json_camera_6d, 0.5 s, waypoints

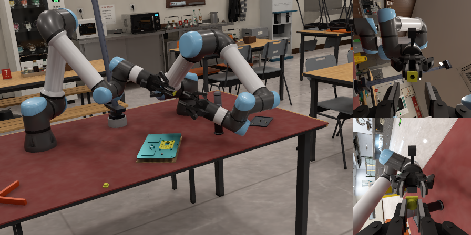R -34 -120 1792, 88 45 -18, -37 87 34, 14. L 42 -81 1777, -88 -45 18, 37 -87 -33, 37. Camera 1427, -6 -95 -30
{"right": {"position": [-0.034, -0.120, 1.792], "rotation": [-0.306, 0.228, -0.924, -0.371, 0.866, 0.336], "gripper": 0.014}, "left": {"position": [0.042, -0.081, 1.777], "rotation": [-0.305, 0.224, -0.926, 0.373, -0.866, -0.332], "gripper": 0.037}}

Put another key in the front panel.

{"right": {"position": [-0.034, -0.120, 1.792], "rotation": [-0.307, 0.227, -0.924, -0.371, 0.866, 0.336], "gripper": 0.010}, "left": {"position": [0.036, -0.085, 1.779], "rotation": [-0.308, 0.222, -0.925, 0.368, -0.869, -0.331], "gripper": 0.037}}
